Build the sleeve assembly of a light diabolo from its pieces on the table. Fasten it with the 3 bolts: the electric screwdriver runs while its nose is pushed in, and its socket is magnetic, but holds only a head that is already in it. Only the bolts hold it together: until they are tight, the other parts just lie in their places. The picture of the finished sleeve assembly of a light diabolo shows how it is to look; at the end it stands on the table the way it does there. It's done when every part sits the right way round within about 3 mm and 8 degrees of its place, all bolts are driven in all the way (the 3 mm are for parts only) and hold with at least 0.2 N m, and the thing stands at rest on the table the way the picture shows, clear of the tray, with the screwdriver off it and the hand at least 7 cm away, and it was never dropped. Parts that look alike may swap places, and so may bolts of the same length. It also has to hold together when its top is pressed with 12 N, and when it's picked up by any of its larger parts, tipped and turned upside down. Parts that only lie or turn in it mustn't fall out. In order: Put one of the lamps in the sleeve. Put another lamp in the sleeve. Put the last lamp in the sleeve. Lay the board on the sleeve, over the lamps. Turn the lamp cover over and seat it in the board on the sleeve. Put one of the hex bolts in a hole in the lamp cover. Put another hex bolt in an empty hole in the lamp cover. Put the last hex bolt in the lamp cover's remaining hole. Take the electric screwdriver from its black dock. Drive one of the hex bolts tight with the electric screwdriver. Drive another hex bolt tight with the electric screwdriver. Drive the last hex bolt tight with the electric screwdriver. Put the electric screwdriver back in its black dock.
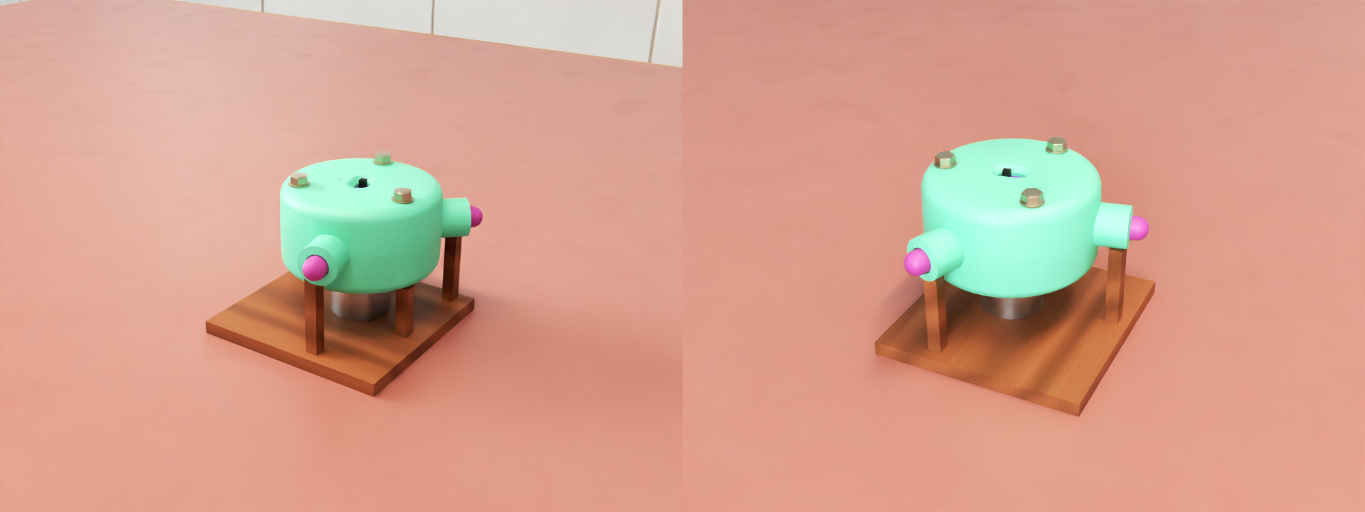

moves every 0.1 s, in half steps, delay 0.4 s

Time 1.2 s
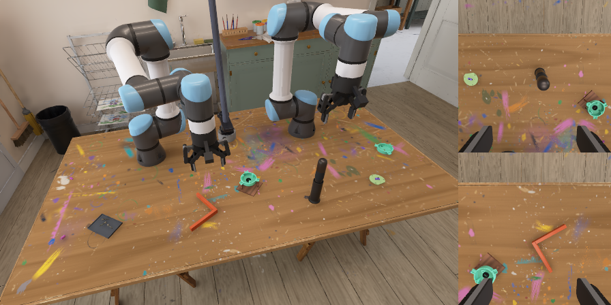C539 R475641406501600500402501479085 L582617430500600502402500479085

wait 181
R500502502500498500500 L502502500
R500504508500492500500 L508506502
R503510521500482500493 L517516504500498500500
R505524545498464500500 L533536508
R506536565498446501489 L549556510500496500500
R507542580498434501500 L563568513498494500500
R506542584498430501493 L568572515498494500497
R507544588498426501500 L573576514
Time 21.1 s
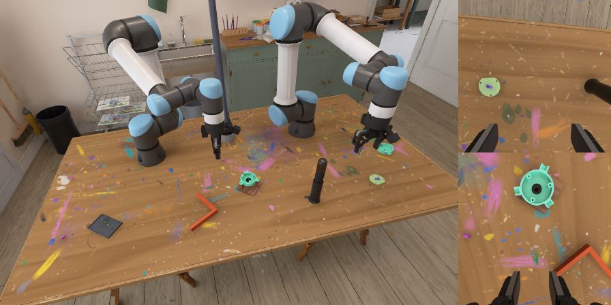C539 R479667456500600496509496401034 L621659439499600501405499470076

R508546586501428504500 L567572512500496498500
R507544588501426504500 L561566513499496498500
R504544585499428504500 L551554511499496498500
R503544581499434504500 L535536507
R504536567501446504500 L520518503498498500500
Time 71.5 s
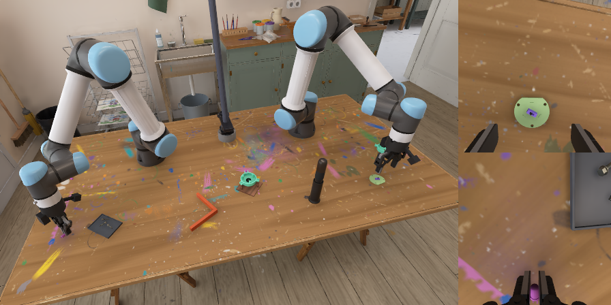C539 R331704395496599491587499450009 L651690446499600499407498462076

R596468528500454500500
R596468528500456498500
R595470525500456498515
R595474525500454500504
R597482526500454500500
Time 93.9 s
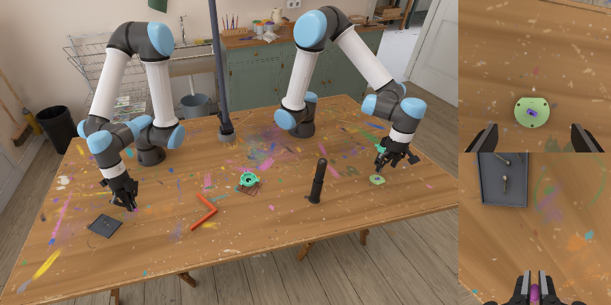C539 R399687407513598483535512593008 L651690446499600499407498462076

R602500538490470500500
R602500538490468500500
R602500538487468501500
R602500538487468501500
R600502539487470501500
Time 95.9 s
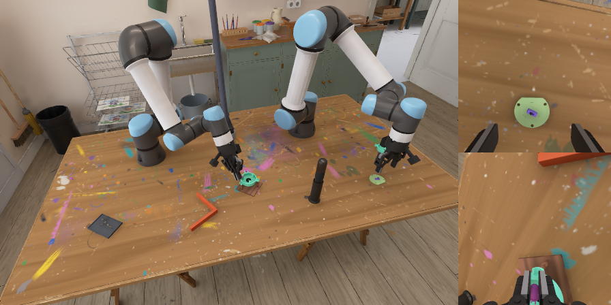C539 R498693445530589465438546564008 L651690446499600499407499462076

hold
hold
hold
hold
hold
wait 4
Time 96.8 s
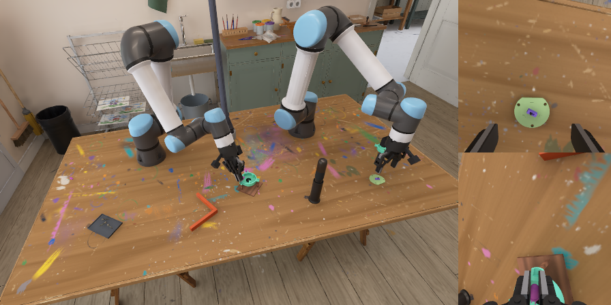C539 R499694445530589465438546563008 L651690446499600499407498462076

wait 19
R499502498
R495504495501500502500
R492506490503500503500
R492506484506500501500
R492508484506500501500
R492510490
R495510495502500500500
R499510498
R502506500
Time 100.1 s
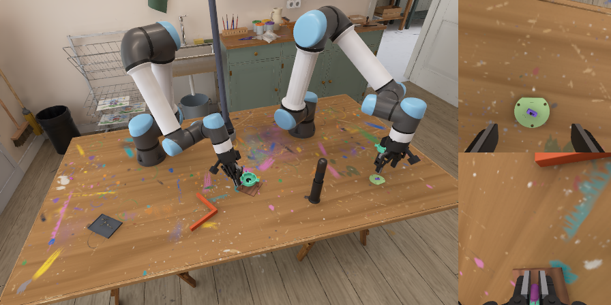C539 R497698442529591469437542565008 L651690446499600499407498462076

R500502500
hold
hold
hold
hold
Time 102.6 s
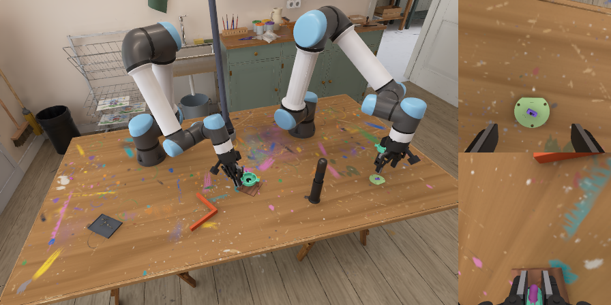C539 R497699442529591469437542565015 L651690446499600499407498462076

R482476514
R487488511
R495496505
hold
hold
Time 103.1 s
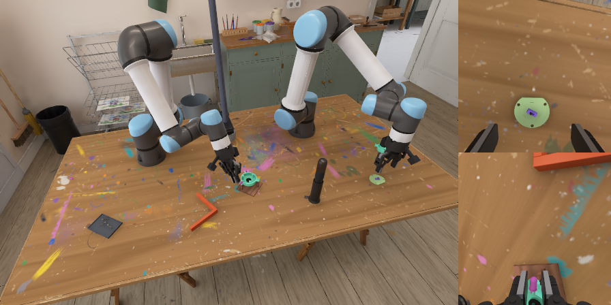C539 R494694444529591469437543565015 L651690446499600499407498462076

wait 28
R498500500
R492498498
R479496495502504500500
R454492487504508499500
R429488480506512499500
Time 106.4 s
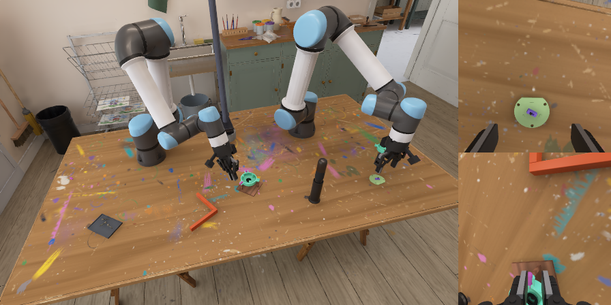C539 R493692445529591469437542565015 L651690446499600499407498462076

R414484475509514498500
R406484473509514498500
R402486472508516500500
R403488474508516500500
R401484474508516500500
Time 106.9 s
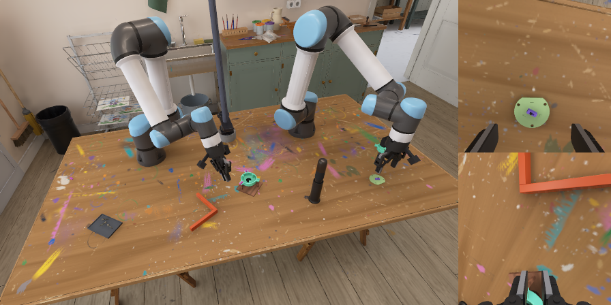C539 R483690442528591470441541570015 L651690446499600499407498462076

R401484474508516500500
R403486474508516502500
R399488475508516502500
R399492485508516502500
R398494495510516502500
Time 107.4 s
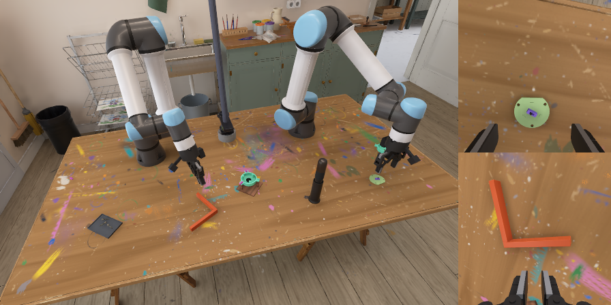C539 R457686435527593473452537580015 L651690446499600499407498462076

R400496506510516502500
R396496511508516502500
R399500516508516502500
R399502518508516502500
R398502520510516502500
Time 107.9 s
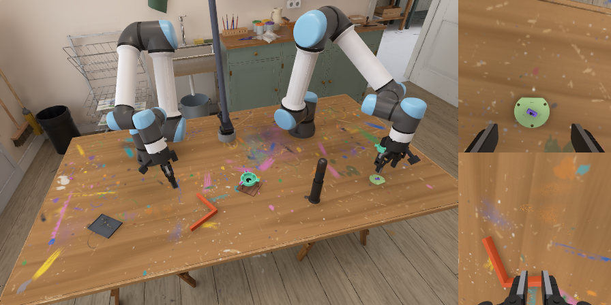C539 R431683430524594476465531588015 L651690446499600499407498462076

R399500518510516502500
R397496516508518502500
R395494515508518500500
R397496516510516500500
R397500518510516502500
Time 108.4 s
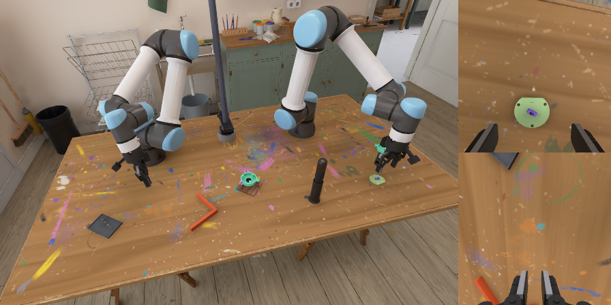C539 R403683434521596479478525594015 L651690446499600499407498462076

R394502519510516502500
R397502518508516502504
R396500520508516502500
R400500521508516502500
R396500520507516504500
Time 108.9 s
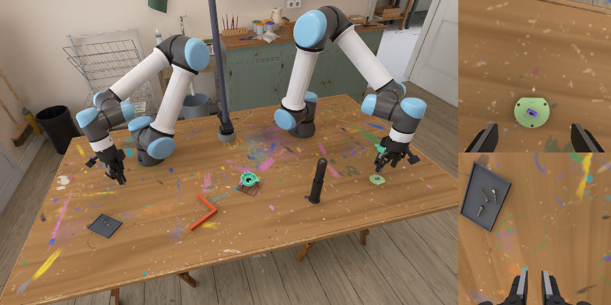C539 R375683438518597482493519598015 L651690446499600499407498462076

R398502520507516504500
R401504527508516502500
R405506532508516502500
R414510540507516504500
R416512549507518504500
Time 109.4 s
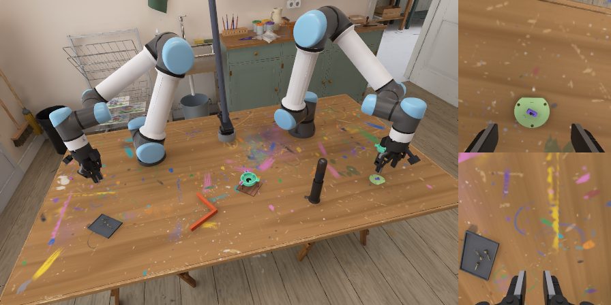C539 R348683443515598486508513599019 L651690446499600499407498462076

R416512557507518504500
R418512558507516504500
R415514559505516503500
R413516559505516503500
R414518557507516504500
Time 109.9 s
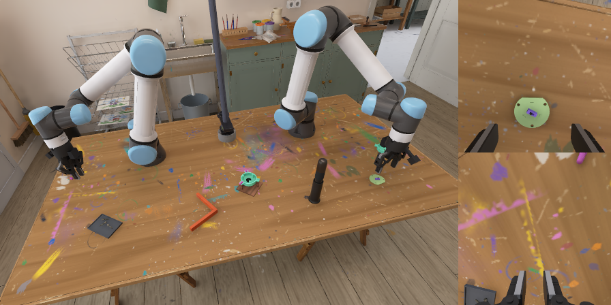C539 R323685453513599490523507597019 L651690446499600499407498462076

R416518556507516504500
R423516551505514503500
R438512542505512503500
R458508527503508503500
R480504514503504503500
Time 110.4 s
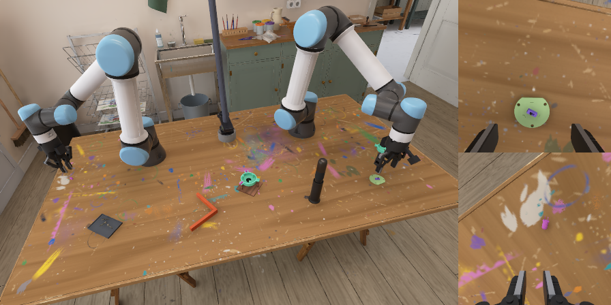C539 R300689468510599493537503593019 L651690446499600499407498462076

R490500506501502502500 L500500500
R498500501
hold
R500500498
hold
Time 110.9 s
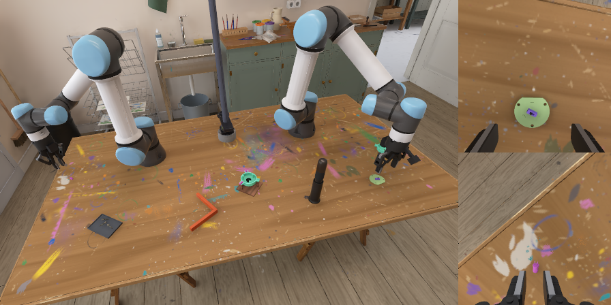C539 R286692478508600496546500589019 L651690446499600499407498462076

hold
hold
hold
hold
hold
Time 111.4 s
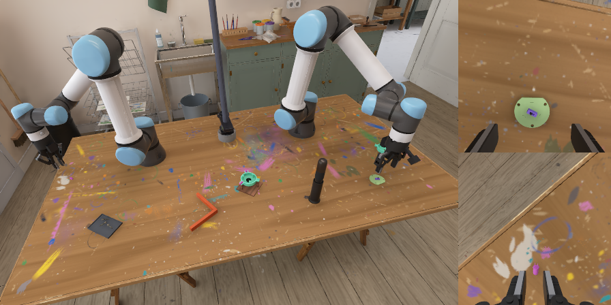C539 R286692478507600496546501589019 L651690446499600499407498462076

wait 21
R500500500500496500500
R500502498500492500500
R503506495500480500500
R506512493501462502500
R506514491501448502500
R507516489500440502500
R509518490500434502500
R509518490501432502500
R509518490502432500500
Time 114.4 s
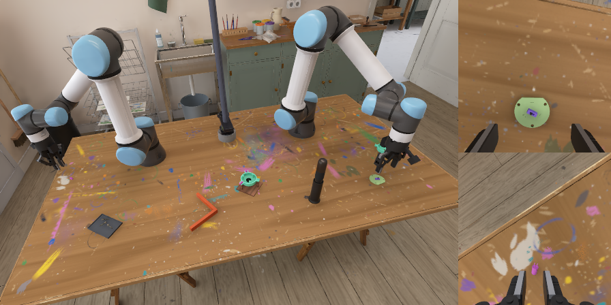C539 R287693477507600497531501595019 L651690446499600499407498462076

R509518488500432500500
R509518488500434500500
R507518487500434498500
R507518489502438499500
R507520489502446499500
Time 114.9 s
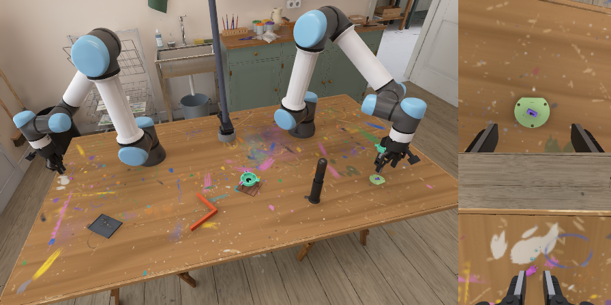C539 R289698474505600502471500596019 L651690446499600499407498462076

R506522491500462498500
R503524495500478500500
R502518499500490500500
R502512500
hold
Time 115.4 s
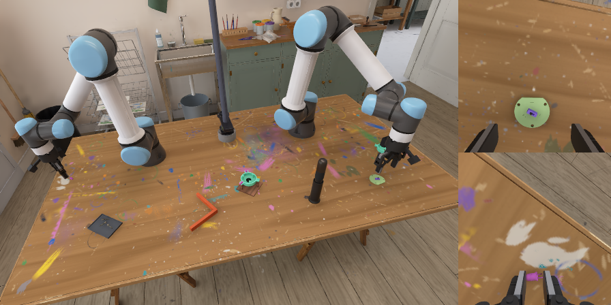C539 R291703471504600506423500564019 L651690446499600499407498462076

R498502500
hold
R500500500
hold
hold
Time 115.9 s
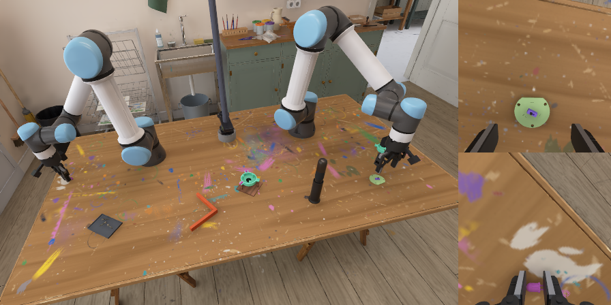C539 R292707470504600506417500555019 L651690446499600499407498462076

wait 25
R500500500500500500510
hold
hold
hold
R500498500
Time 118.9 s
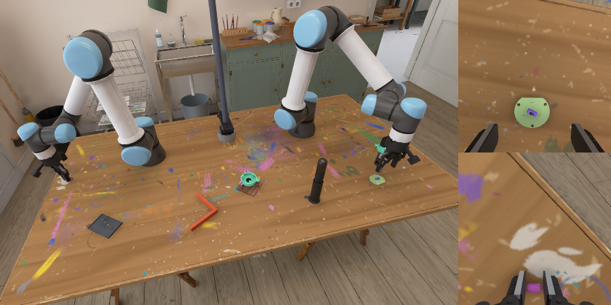C539 R292707470504600506417500555019 L651690446499600499407498462076

R500496500
R500488500
R501478502
R501474502
R500474502
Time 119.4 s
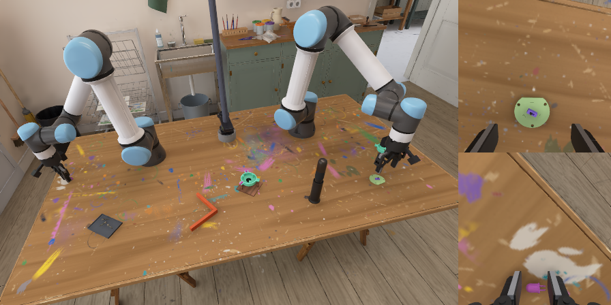C539 R292707470504600506417500555029 L651690446499600499407498462076

R500478502
R500484500
hold
hold
hold
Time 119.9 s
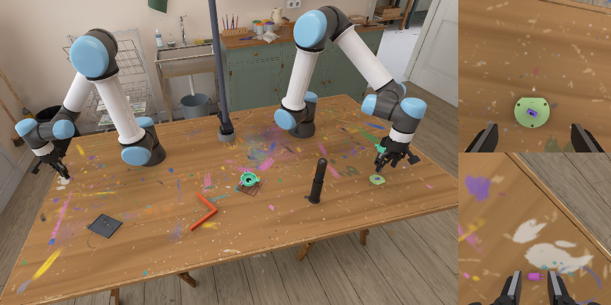C539 R292701470504600506417500555029 L651690446499600499407498462076

hold
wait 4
R500496500
R498490500
R497480497500500500490
R494468490
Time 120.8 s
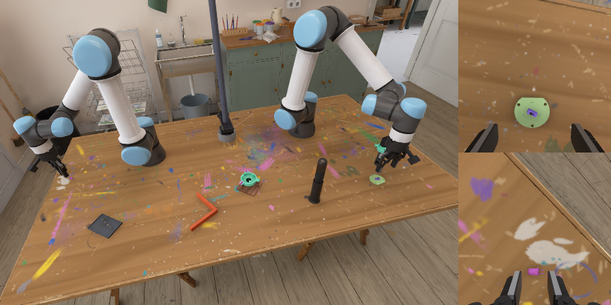C539 R292699470504600506417500555029 L651690446499600499407498462076

R493462488
R493472488
R496490493
R497498495
hold
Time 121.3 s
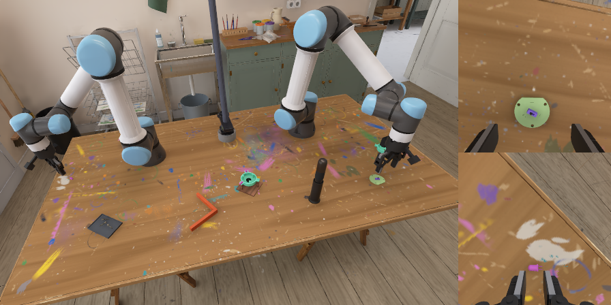C539 R291694469504600506417500555019 L651690446499600499407498462076

hold
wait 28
R502500500500494500500
R504502501498486500500
R505508503498470501500
R507512504498452501500
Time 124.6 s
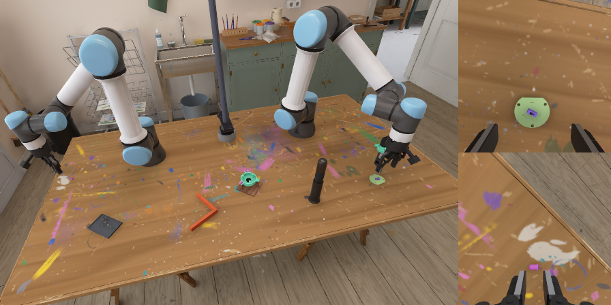C539 R290692467504600506417500555019 L651690446499600499407498462076

R509514504498440501500
R511516507498432500500
R513518507498428500500
R513518507500428502500
R511518507500428502500
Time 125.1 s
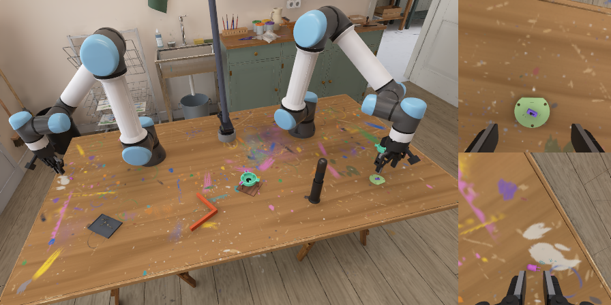C539 R291693468502600505405500530019 L651690446499600499407498462076

R511518505500428502500
R513518505501426502500
R513516505501428502500
R513518505502434500500
R511520505502444500500
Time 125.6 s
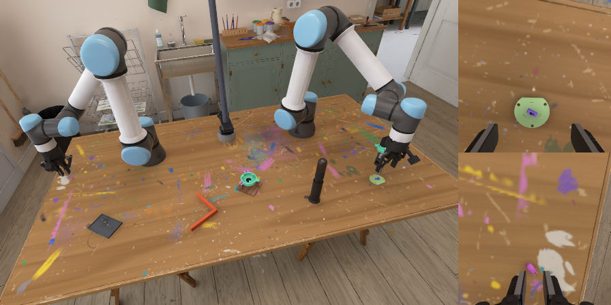C539 R295698470498600504407499463019 L651690446499600499407498462076

R507522504501458502500
R503522503502476500500
R502518500502490500500
R500512500500498500500
R500506500
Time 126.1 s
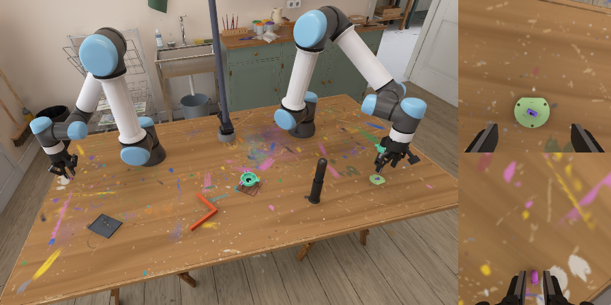C539 R298703472494600503444499417019 L651690446499600499407498462076

hold
R500500500
hold
hold
hold
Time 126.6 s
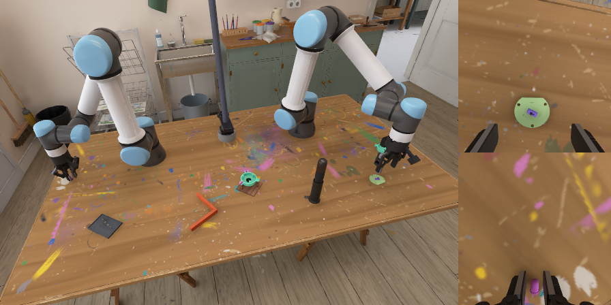C539 R298707472493600503450499413019 L651690446499600499407498462076

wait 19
R500502500
hold
R500504500501502502500
R500506498503504503500
R500510498
R500510500
R500508502
R500506500
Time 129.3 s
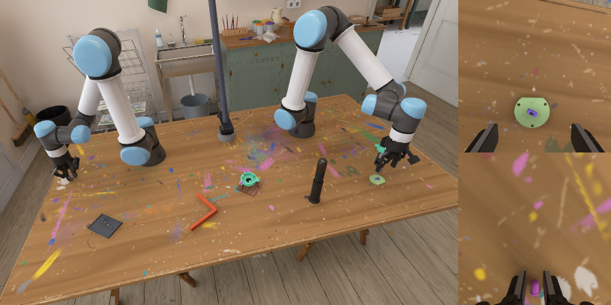C539 R298707472492600504449499414019 L651690446499600499407498462076

R500500500
hold
hold
hold
hold
hold
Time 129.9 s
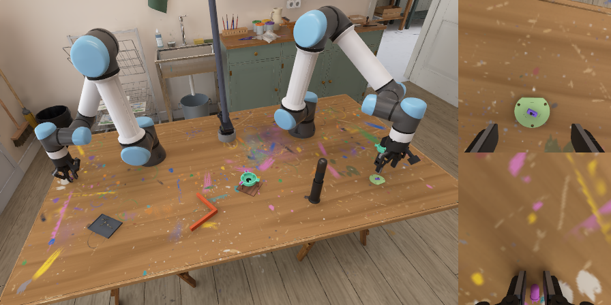C539 R298709472492600504449500414019 L651690446499600499407498462076

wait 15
R500500500500500500489
hold
hold
R500500500500500500497
hold
hold
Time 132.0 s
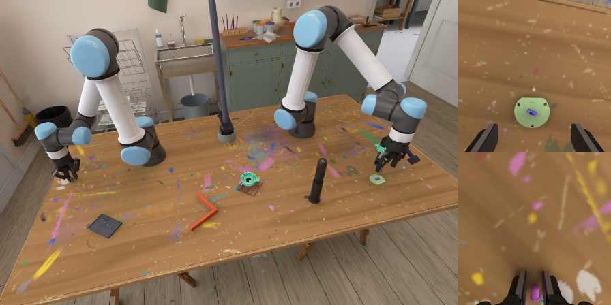C539 R298709472492600504449500414008 L651690446499600499407498462076

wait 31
R500496500
R500490500
R507478496
R519466490
R541462477498498500500
R562464464
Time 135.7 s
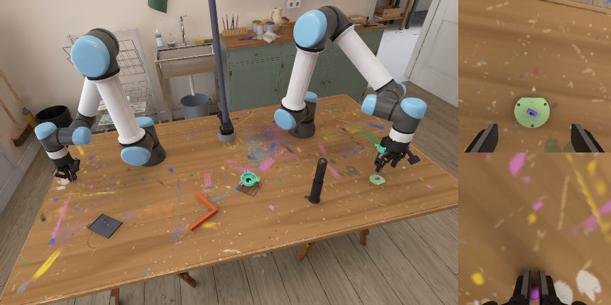C539 R298708472492600504449500414009 L651690446499600499407498462076

R579470456498498500500
R588474452496498499500
R591474448496496499500
R590474446496496499500
R588474445497498497500
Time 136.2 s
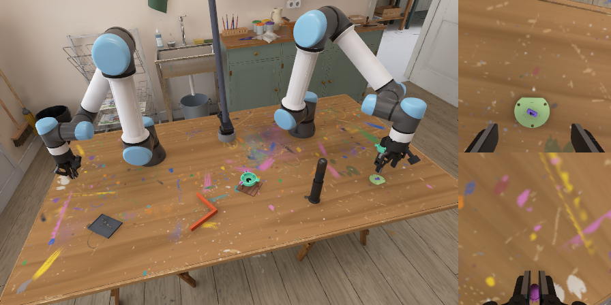C539 R307700467492600503450499414009 L651690446499600499407499462076

R587476447495498497500
R587476447
R590476446496496499500
R591480457496496499500
R597488473495498497500
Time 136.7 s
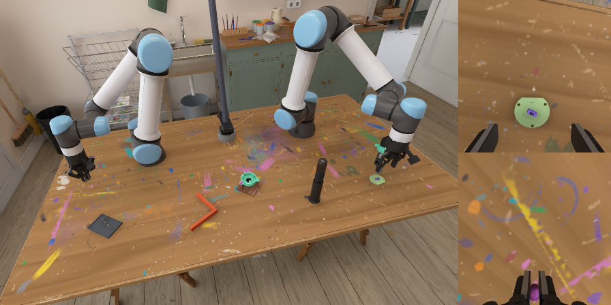C539 R331693453491600500452496413008 L651690446499600499407499462076

R602496488495498497500
R606500495494496499500
R605502499
R605502501497498497500
R606502504497496497500
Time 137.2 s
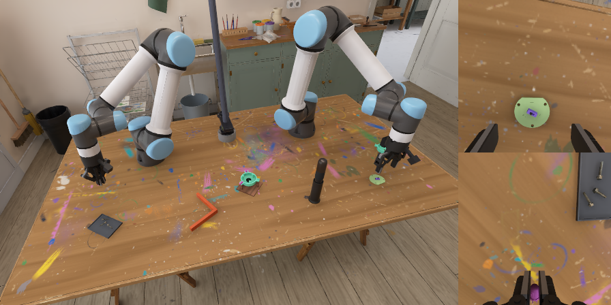C539 R355688442491600497454493412008 L651690446499600499407499462076

R604502503496496499500
R602502503496498499500
R604504503497498497500
R606504504497496497500
R607502502496496499500
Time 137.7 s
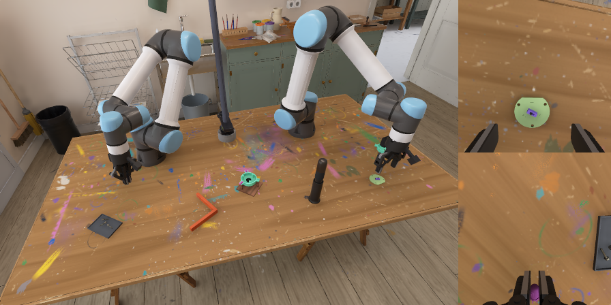C539 R384688442491599493456490411008 L651690446499600499407498462076

R608502504496496499500
R610504505497498497500
R610502505497498497500
R606500506497496497500
R608500504497496497500
